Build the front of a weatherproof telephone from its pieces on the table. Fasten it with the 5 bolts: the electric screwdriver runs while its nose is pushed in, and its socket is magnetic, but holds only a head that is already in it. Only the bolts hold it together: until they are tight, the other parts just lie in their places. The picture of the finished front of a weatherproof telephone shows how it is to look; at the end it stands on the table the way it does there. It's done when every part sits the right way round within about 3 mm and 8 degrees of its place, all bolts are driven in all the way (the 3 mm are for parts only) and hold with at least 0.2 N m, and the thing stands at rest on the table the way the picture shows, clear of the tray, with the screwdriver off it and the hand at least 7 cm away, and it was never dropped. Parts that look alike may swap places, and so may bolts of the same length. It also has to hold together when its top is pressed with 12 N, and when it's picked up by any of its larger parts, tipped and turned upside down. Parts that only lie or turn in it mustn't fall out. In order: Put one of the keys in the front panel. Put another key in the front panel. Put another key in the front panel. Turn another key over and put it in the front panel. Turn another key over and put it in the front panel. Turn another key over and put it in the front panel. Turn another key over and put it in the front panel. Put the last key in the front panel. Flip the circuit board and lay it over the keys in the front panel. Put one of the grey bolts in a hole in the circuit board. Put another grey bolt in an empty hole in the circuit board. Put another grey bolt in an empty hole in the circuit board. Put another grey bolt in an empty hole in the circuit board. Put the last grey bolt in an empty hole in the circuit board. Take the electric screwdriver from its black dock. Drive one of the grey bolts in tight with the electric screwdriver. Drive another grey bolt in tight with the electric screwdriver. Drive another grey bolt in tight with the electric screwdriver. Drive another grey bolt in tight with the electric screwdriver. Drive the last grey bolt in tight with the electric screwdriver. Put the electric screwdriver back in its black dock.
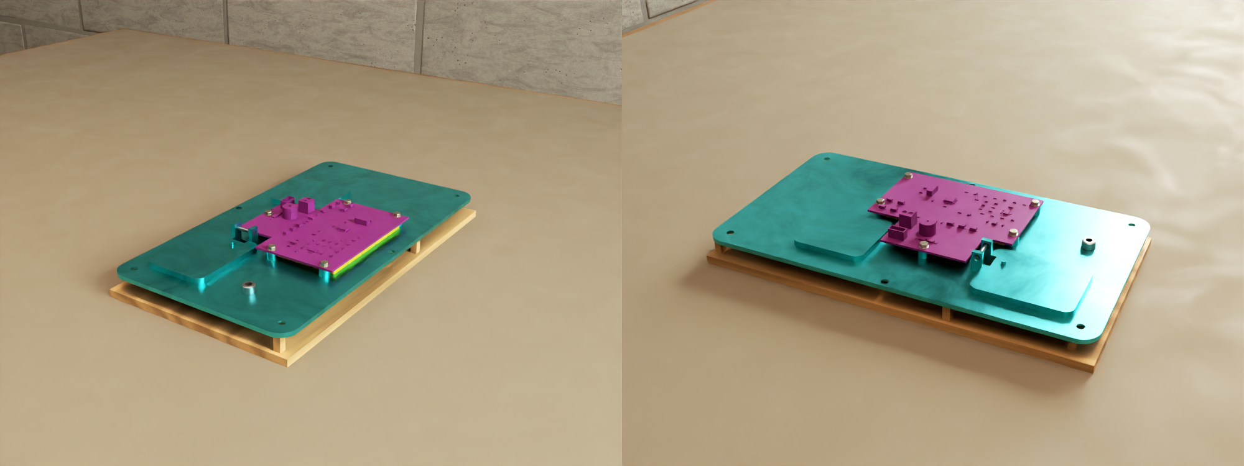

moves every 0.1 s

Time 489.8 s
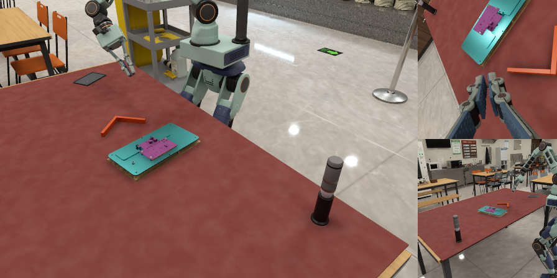C534 R422618543551566445414543473006e441510616

R526505460487493501500
R529507461486493501500
R530508461486493501500
R529508460486493501500
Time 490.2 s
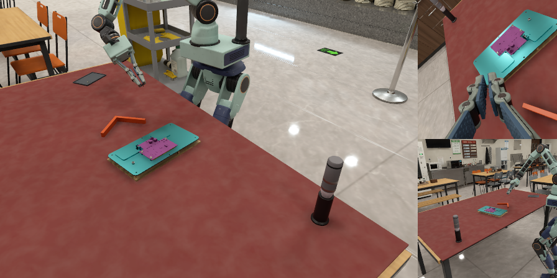C534 R434621525557555439418535455006e435516612

R527508458486493501500
R527509458486494501500
R527509458486494501500
R527509459486494501500
